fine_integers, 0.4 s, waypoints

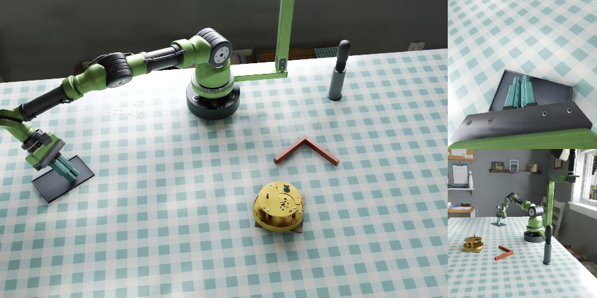R 268 -421 783, 35 60 -72, 86 -50 0, 6. Camera 1229 -98 1974, -64 7 -76, 11 99 0
26790,-42109,78264,-22650,-13050,-9132,591

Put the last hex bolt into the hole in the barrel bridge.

36310,-31047,81059,-24545,-15616,-6620,0
